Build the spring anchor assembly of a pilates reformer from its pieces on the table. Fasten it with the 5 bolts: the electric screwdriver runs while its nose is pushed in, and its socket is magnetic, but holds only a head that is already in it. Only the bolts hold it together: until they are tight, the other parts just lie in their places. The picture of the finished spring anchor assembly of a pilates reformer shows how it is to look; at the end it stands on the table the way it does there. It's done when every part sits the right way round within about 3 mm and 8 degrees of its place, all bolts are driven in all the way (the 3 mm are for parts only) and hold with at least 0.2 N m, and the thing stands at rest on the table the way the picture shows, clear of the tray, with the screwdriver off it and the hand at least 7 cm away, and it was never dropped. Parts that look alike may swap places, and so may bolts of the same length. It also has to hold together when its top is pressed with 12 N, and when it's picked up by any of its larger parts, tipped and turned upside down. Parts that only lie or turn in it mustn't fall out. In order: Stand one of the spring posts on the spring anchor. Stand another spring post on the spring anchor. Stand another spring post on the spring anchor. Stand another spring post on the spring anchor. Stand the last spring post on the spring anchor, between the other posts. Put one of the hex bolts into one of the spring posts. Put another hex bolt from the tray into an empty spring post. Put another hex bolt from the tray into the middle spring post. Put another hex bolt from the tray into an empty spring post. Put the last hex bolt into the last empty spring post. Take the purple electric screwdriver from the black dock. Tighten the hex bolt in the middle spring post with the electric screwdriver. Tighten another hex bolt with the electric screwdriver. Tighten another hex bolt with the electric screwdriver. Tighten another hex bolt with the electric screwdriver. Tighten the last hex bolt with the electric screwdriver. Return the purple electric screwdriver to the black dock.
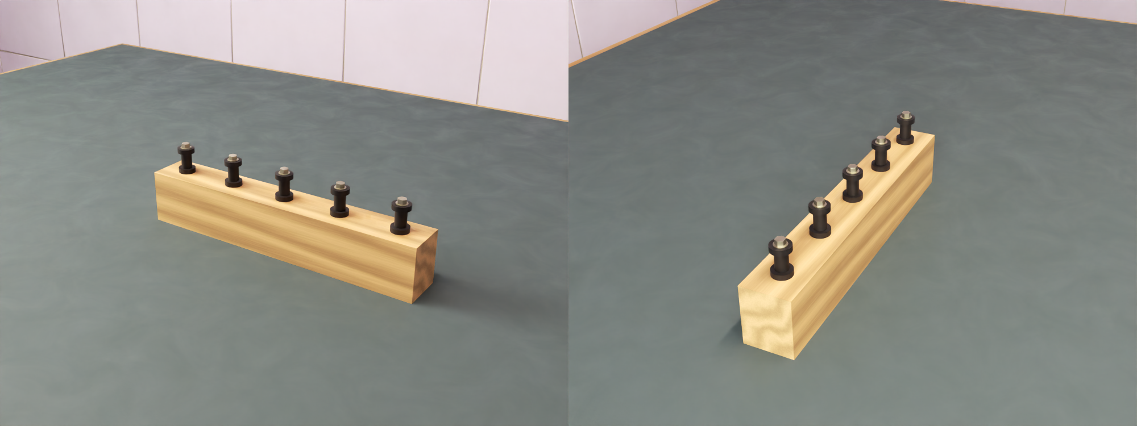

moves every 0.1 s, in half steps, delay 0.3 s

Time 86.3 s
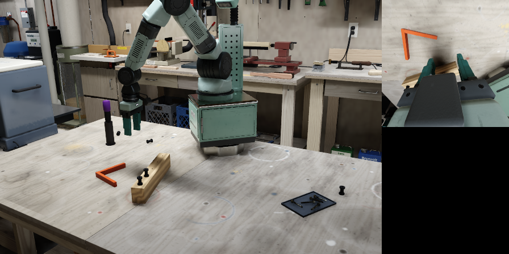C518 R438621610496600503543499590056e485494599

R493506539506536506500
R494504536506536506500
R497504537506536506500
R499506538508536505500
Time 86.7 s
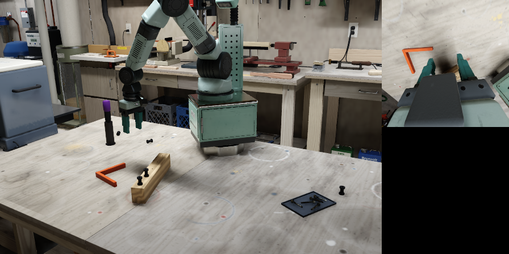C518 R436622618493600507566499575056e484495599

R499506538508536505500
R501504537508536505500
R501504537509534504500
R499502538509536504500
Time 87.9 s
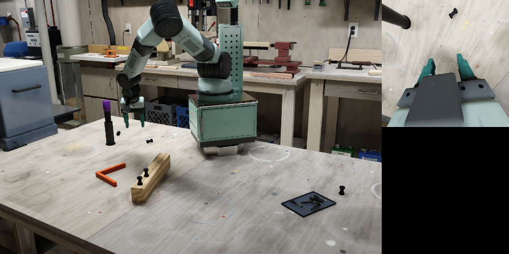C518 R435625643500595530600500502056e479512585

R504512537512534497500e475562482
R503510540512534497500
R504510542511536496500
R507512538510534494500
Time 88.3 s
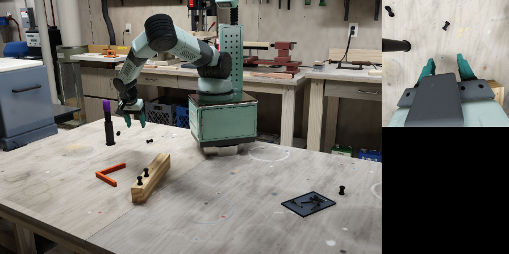C518 R436627651510592537597500476056e474523581

R507516538512534493500
R507518538512534493500
R507522535512532493500
R506528534511534491500
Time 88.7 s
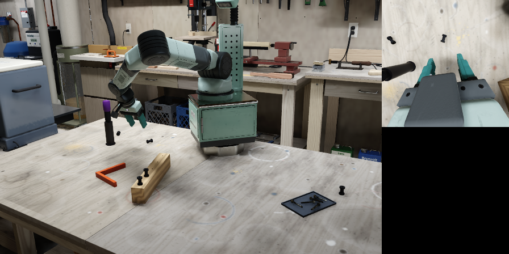C518 R437630660524588541587500450056e467535581

R506538534510532489500
R506550534508530490500
R508558525506522494500
R508558516503512498500
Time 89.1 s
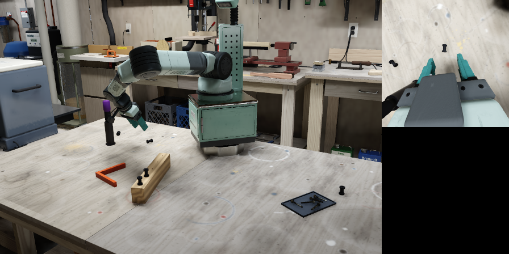C518 R438636668540582540571500430056e459548585

R505548509502504499500
R503532505
R501518502500500500500
R500506500
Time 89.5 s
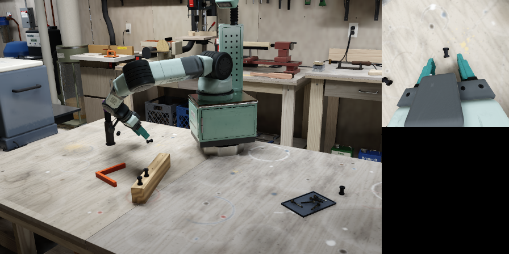C518 R440648673549579537561500420056e451561591

hold
hold
hold
hold
hold
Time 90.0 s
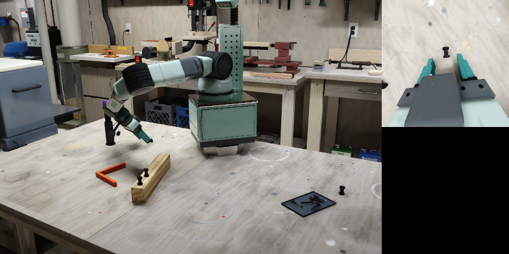C518 R440651673549579537560500420056e450564592

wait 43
R500500500500500500486
R505502501498502504500
R512502504492502510500
R513502506489504516500
R511504503488504519500e492466514
R508506502489502516500
R505506504488502514500
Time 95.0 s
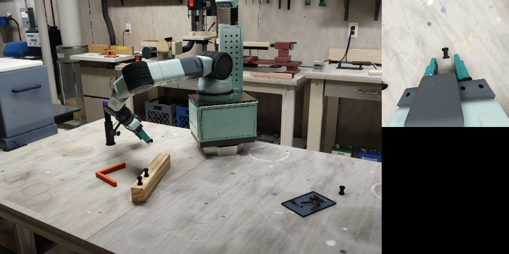C518 R441651674546581535560500420042e450562593

R502506503491502512500
R502506503495502510500
R504506502495502508500
R503506501
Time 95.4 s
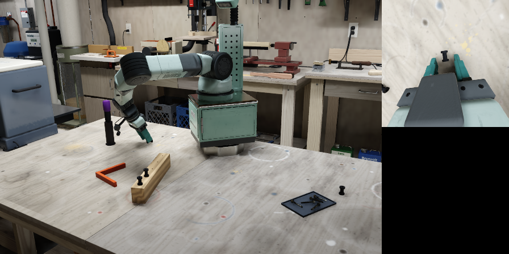C518 R443653675537589526558500418042e447554597

R503506501498500504500
R503504501
R501504502
R500504500
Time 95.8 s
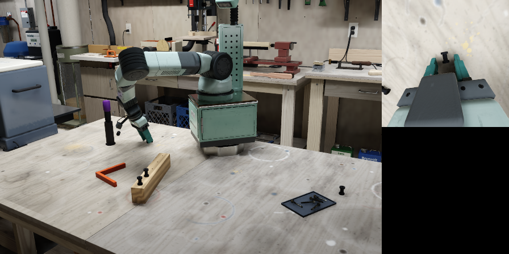C518 R444654675532592522557500418042e446551600

R500504500
R501502502
R501502502
hold
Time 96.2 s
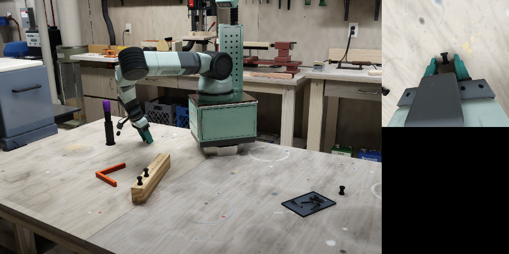C518 R444655675530593522557500418042e445551601

hold
R500500500500500500460
R500500500500500500460
R500500500500500500460
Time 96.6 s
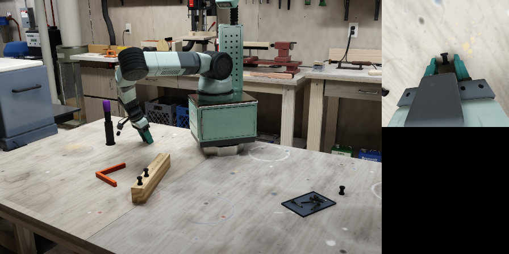C518 R444655675530593522557500418042e445551601

hold
R500500500500500500473
hold
hold
hold
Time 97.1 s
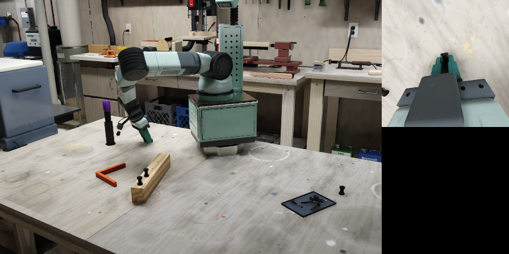C518 R444655676530593522557500418017e445551601

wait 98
R500498500
R499482498
R499464494498498501500
R490454483494490506500
R482452471491482512500
R477462462489478516500
R476472456484474516500
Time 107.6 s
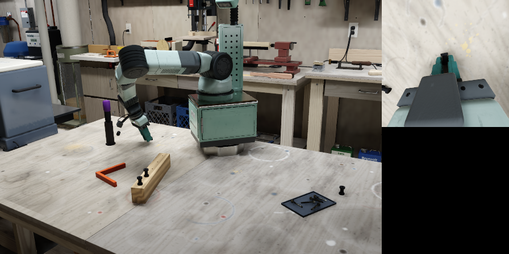C518 R444651675530593521558500418017e446548600

R476478452482472516500
R478484452483474515500
R480486451482474516500e516454511
R485490453480474517500
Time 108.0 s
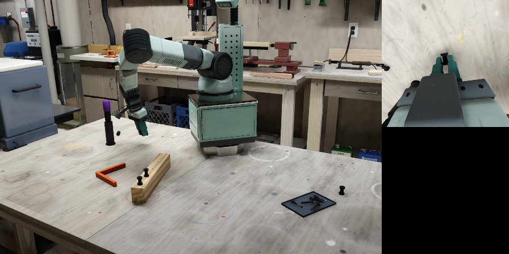C518 R440643667516597516570500429017e451533599

R488490453479474515500
R490490452479474512500
R494490452477474512500
R497492453476474510500
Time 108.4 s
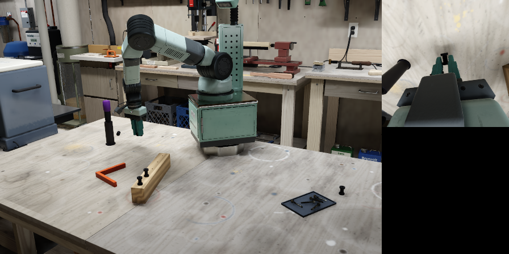C518 R436640656502600504583500445017e455522602

R500492453477476509500
R502490450476476510500
R505492450475476508500
R506494452474474507500
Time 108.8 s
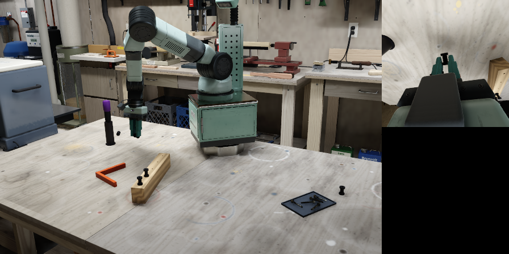C518 R434638646495599487593500462017e456516607

R509494453474476504500
R512492453473476502500
R515492451473476502500
R520494453472476500500
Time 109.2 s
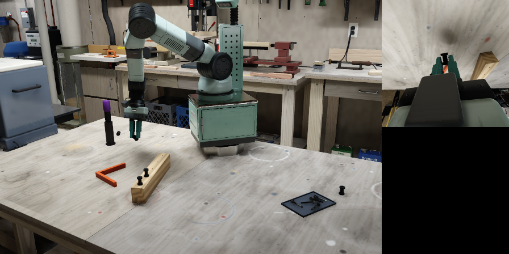C518 R435636635493594468598500481017e455513611

R524494458472478500500
R528492457471476499500
R530494456471476499500
R531498458472478496500
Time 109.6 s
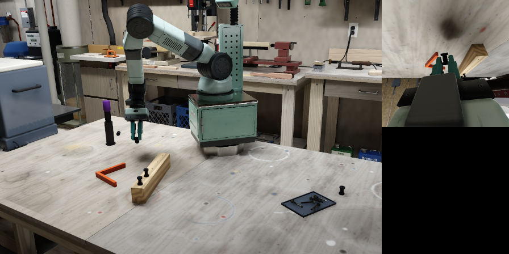C518 R439635624500586449600500499017e452514615

R535496458471478494500
R540494462471480494500e483530503
R547496462473480493500
R548498464474480492500
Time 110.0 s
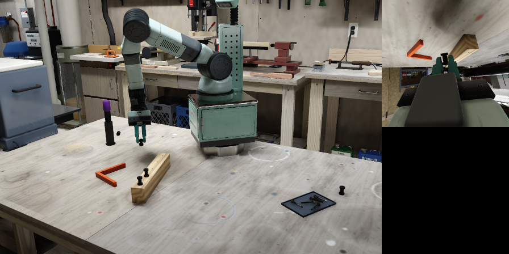C518 R445634615512573432599500517017e448518619

R548498464473480490500
R547498465473480490500
R545502470478484490500
R540506478483488491500
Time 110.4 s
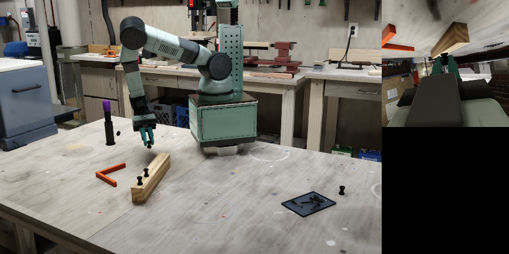C518 R455633606527556422595500532017e444525619

R528512488488492496500
R516516492493494497500
R508512498
R503506498
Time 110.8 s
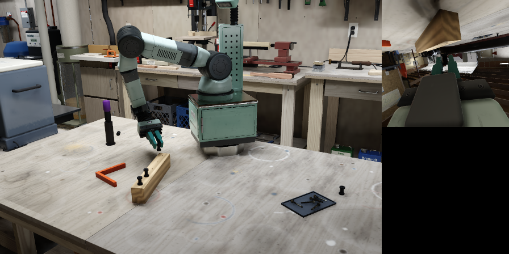C518 R465633600540540418590499543017e441533619

R500502500
hold
hold
hold
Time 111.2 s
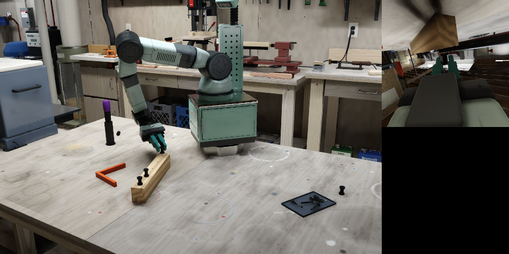C518 R468636599543537417589499546017e440537619

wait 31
R502504499
R502510499
R502510499
R502508499
R500506500
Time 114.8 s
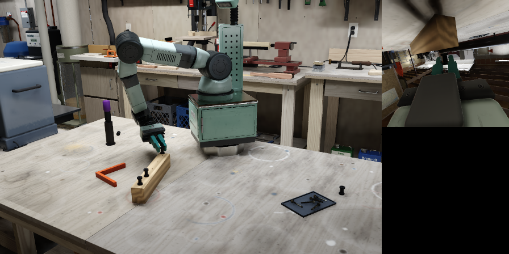C518 R468636599543537418589499546017e440538619

R498506501
hold
R500502500498500501517
R500502500
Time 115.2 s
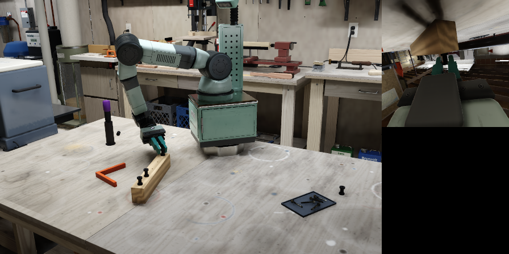C518 R468638599543537418589499546017e439540619

hold
hold
hold
hold
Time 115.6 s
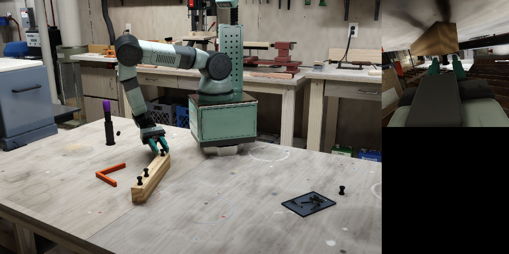C518 R468639599542537417589500546034e439541619

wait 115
R499498503
R497486514503502501500
R493474530
R484476551507504503500
R478484572513506506500
R472490585516508507500
R469494591518510506516
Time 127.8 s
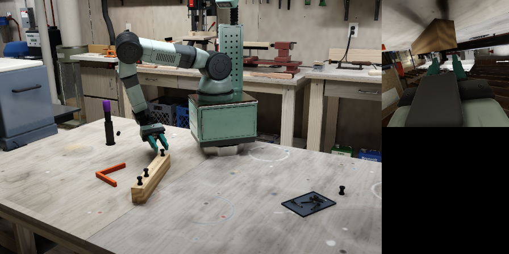C518 R467636602541538417589500545034e439537621

R466498595519510508500
R465500596519508508500e497490537
R464500594519508508500
R460500596520510506500
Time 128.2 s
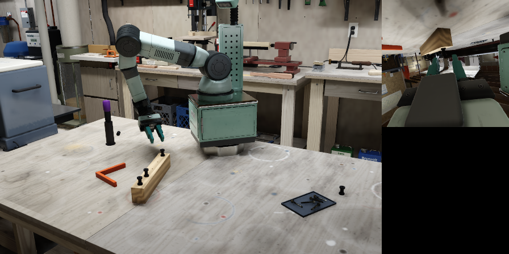C518 R462633617535547419592500540034e438532629

R459504590520510506500
R457508587522510505500
R451508586522510505500e496506521
R448508588523510507500
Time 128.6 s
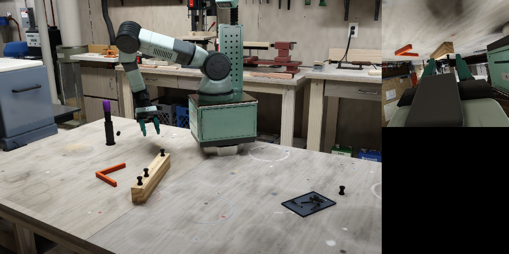C518 R452633641526562426595500532050e438529638

R443510588523510507500
R442512586522510505500
R442512589524510504500
R438510591524510504500e492522521
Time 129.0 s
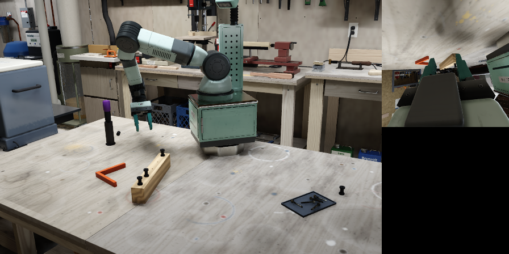C518 R443634658518573434597499526050e437530644

R437508585524510504500
R436510583524512504500
R432512581525512503500
R434512577525510503500
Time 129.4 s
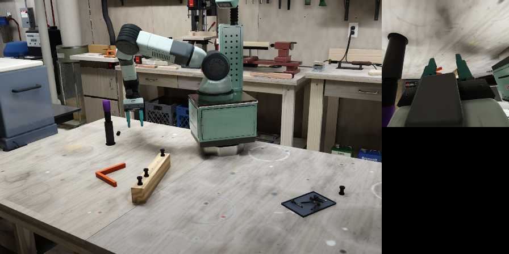C518 R430636678511584447598499518050e436534650

R436516571524508504500e491538517
R440522564521508504500
R452526552517508501500
R466526537513506502500
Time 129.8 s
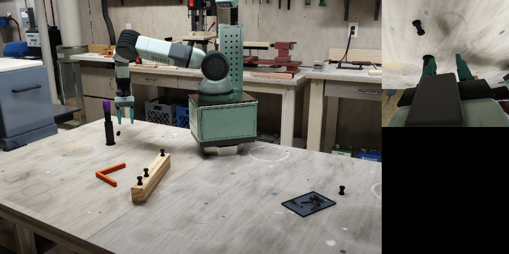C518 R413639698504593464600499509050e434539655

R481528519
R490526506503502501500
R496516500
hold
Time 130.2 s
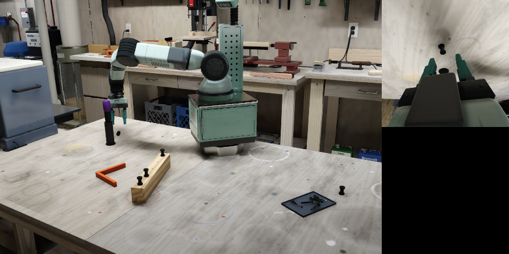C518 R403644709501597476600500504050e433548659

hold
hold
hold
hold
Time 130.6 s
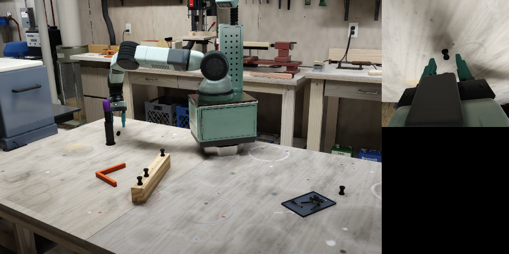C518 R401648710501597477600500503050e433551660

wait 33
R500506500500498500490
R499518498
R500530496
R500530496
R499524498
R501514502
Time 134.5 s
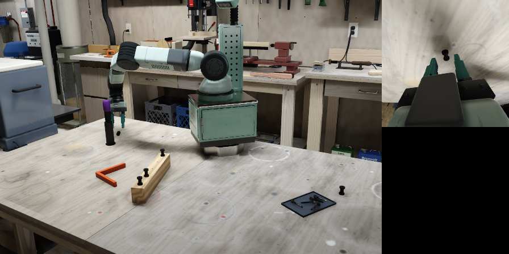C518 R401649710501597477600500504040e433552660

R501510502
R501510502
R503508501
hold
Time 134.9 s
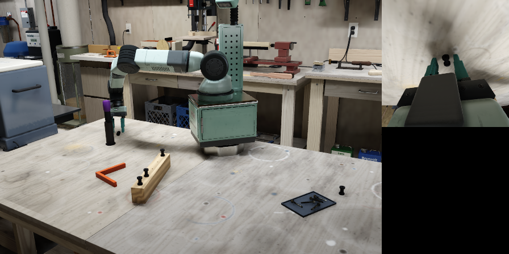C518 R401654710501597477600500504040e432555661

hold
R500500500502500499460
Re498506492
hold
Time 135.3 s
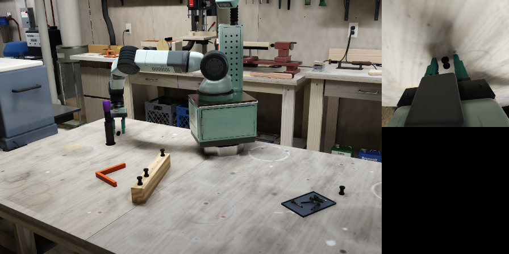C518 R402656710501597477600500504040e432556661

hold
hold
hold
hold
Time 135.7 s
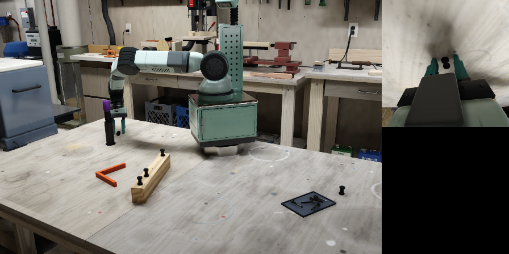C518 R402656710502598478600499504040e432557660

hold
hold
hold
hold
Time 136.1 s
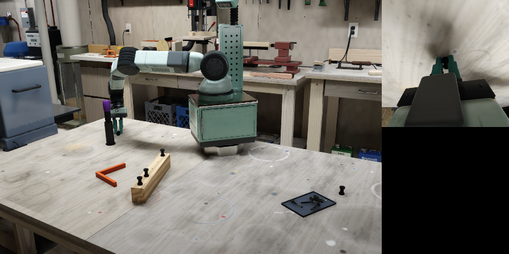C518 R402656710501598478600499504017e432557660

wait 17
R500498500
R502480496498500501500
R506460491496500500500
R519448474487500501500
R536448455477502500500
R548456436471508499500e506452491
R556464419467512499500
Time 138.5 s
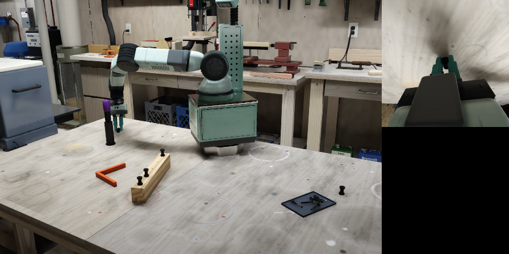C518 R403650708501597475600500504017e432553660

R557474412467516499500
R551482411469522500500e508464486
R540488411475528501500
R530490414480530502500
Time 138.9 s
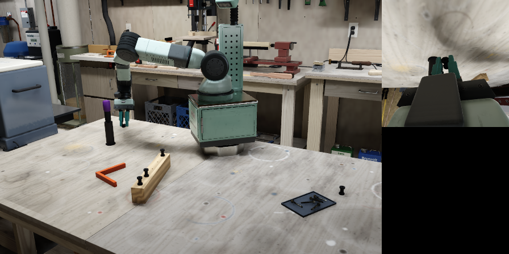C518 R414641693498589455600501497017e434541657

R520492418488534503500
R511494421492536502500
R503498428497538499500e509472450
R498502436502538499500
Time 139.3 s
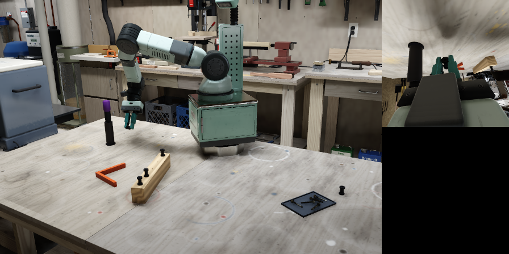C518 R422638674485580442597500475017e436533653

R495504442503536498500
R491504447505536497500
R489506451506536494500
R490506452508536493500
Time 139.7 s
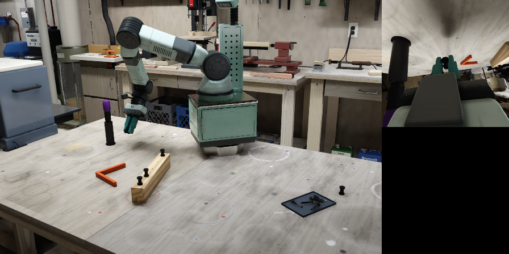C518 R423638659469580448586500449017e439526643

R488506453508536493500
R486506457506536491500
R484506458507534489500
R483506461507534489500
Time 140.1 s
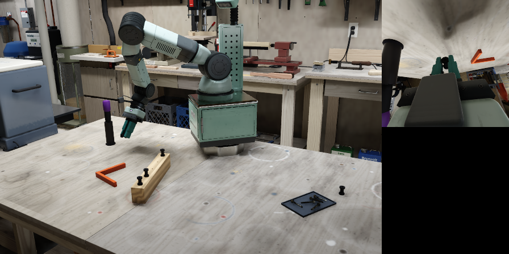C518 R421639648460583462569500427017e443521630

R483508461507534489500
R483510464507534489500
R482510466508534486500
R480512467505532485500
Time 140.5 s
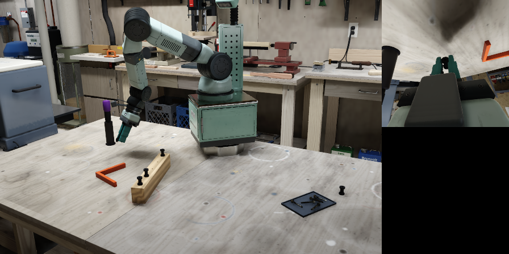C518 R418641639459588478546499411017e449517617

R480514467502532485500
R482518466501532483500
R483520468502530485500
R486522473502524487500
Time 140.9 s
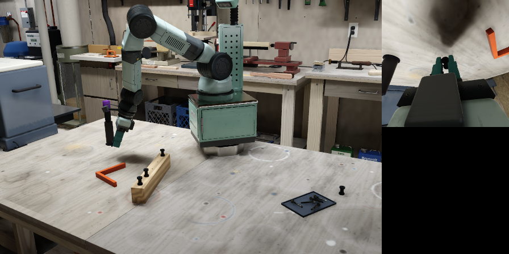C518 R414644631465593492522500403017e454514611

R489526481501518490500
R491530489499516491500
R497528495
R499522498499504498500
